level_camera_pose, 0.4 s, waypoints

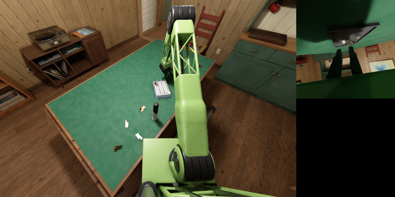R 320 770 946, 65 57 50, -60 0 80, 20. Base. Head 0 54. Camera 807, 0 81 59, 100 0 0
R580693486565557550440500580020 B500500500 E500500

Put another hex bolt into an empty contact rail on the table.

R584696489566557549440501580025
